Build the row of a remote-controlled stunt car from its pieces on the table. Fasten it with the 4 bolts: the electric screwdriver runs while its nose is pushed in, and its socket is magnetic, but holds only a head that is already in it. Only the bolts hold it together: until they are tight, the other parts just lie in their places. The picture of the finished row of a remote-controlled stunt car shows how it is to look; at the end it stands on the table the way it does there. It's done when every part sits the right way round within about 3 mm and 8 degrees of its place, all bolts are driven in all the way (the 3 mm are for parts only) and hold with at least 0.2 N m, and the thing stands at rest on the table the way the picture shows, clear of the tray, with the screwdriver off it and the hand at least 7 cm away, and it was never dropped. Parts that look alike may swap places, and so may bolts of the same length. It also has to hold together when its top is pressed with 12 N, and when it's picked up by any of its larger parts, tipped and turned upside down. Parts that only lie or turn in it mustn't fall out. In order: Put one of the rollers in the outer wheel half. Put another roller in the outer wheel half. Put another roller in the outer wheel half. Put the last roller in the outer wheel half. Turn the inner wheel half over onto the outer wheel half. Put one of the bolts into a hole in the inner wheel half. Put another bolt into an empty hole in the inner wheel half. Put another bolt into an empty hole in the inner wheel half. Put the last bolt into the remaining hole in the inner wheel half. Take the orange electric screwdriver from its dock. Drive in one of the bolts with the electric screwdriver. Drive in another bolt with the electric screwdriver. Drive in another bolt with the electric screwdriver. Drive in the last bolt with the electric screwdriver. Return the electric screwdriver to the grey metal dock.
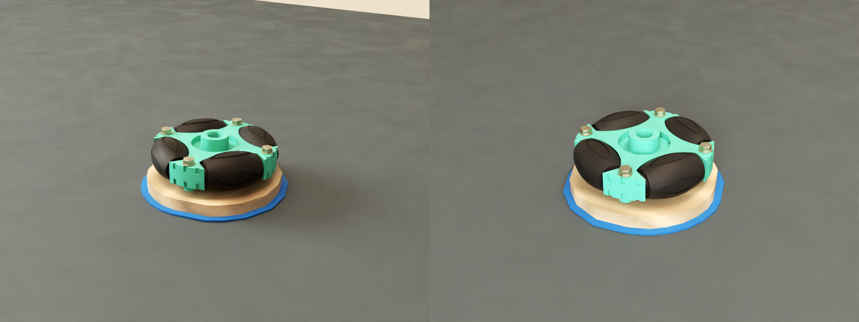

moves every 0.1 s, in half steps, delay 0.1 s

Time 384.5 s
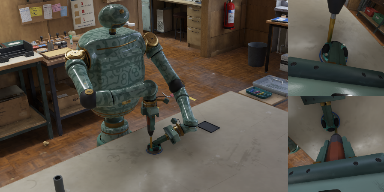C525 R499724639500600499539499408031e430670615 L501750644410533473472502596000e539705725

hold
R499508502
hold
hold
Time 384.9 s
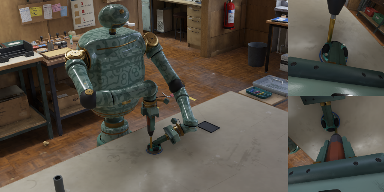C525 R499724639500600499539499408031e430670615 L501750644410533473472502596000e539705725

hold
R500508500
hold
hold
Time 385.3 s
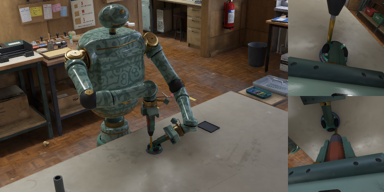C525 R499725639500600499539499408031e430670615 L501750644410533473472502596000e539705725

hold
hold
R498508499
hold
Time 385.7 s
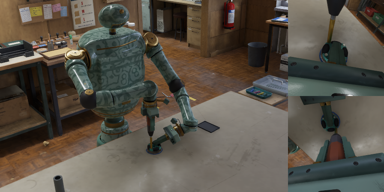C525 R499725639500600499539499408031e430670615 L501750644410533473472502596000e539705725

hold
R499508502
hold
hold
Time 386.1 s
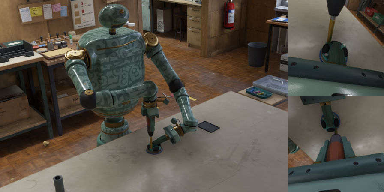C525 R499725639500600499539499408031e430670615 L501750644410533473472502596000e539705725

hold
R500508500
hold
hold
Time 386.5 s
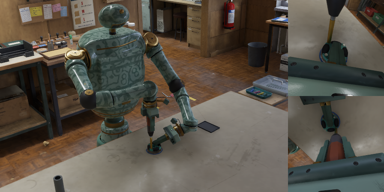C525 R499725639500600499539499408031e430670615 L501750644410533473472502596000e539705725

hold
R500508500
hold
hold
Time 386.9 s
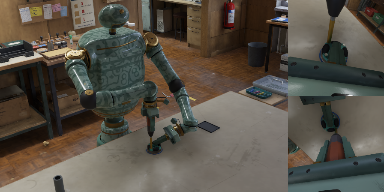C525 R499725639500600499539499408031e430670615 L501750644410533473472502596000e539705725

R499508502
hold
R498508499
hold
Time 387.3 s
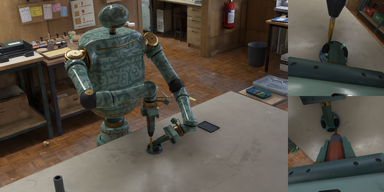C525 R499725639500600499539499408031e430671615 L501750644410533473472502596000e539705725

R500508500
hold
hold
hold
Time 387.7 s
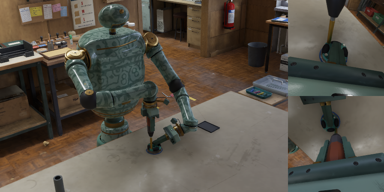C525 R499725639500600499539499408031e430671615 L501750644410533473472502596000e539705725

R500510500
hold
R499508502
hold
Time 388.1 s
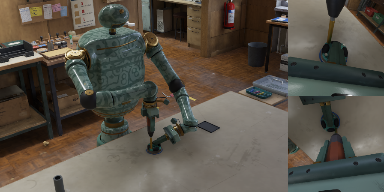C525 R499725639500600499539499408031e430671616 L501750644410533473472502596000e539705725

hold
hold
hold
hold
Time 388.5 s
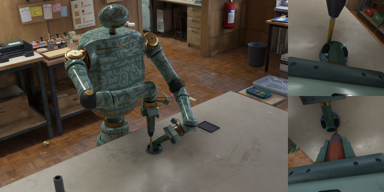C525 R499725639500600499539499408031e430671615 L501750644410533473472502596000e539705725

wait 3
R497504501
R497498501
R500490500
R502484501
R516478506
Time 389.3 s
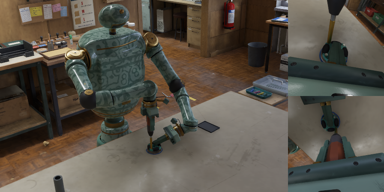C525 R499724639500600499539499408031e430670615 L501750644410533473472502596000e539705725

R529476510
R540488512
R547496512
R535500509
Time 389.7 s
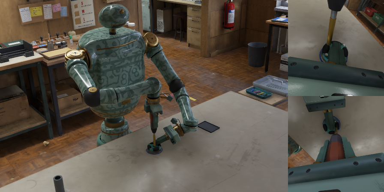C525 R505721640500600499539500408031e436668617 L501750644410533473472502596000e539705725

R517500504
R505500503
hold
R500498500
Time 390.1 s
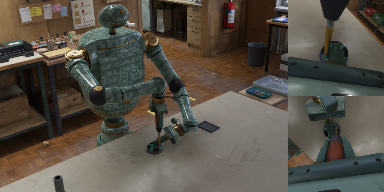C525 R510722642500600499539499408031e441668619 L501750644410533473472502596000e539705725

hold
hold
hold
hold
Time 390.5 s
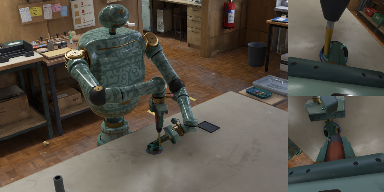C525 R510722642500600499539499408031e441668619 L501750644410533473472502596000e539705725

hold
hold
hold
hold
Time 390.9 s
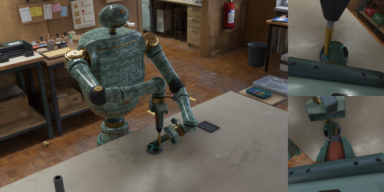C525 R510722641500600499539499408031e440668619 L501750644410533473472502596000e539705725

hold
hold
hold
hold
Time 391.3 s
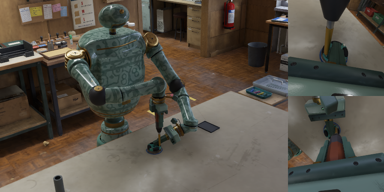C525 R510722641500600499539499408031e440668619 L501750644410533473472502596000e539705725

hold
hold
hold
hold
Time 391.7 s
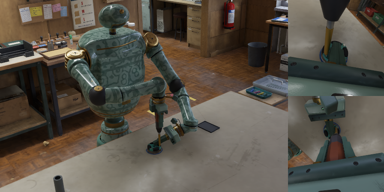C525 R510722641500600499539499408031e440668619 L501750644410533473472502596000e539705725

hold
hold
hold
hold
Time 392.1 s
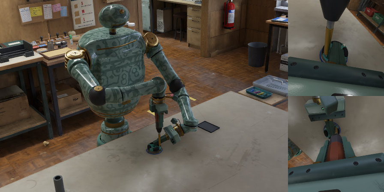C525 R510722641500600499539499408031e440668619 L501750644410533473472502596000e539705725

hold
hold
hold
hold
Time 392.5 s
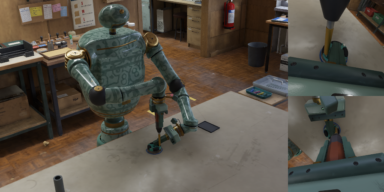C525 R510722641500600499539499408031e440668619 L501750644410533473472502596000e539705725

hold
R499502502
R498506503
R499508502
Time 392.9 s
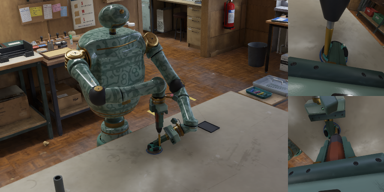C525 R510722642500600499539499408031e440668619 L501750644410533473472502596000e539705725

R499510502
R499510502
R499510502
hold
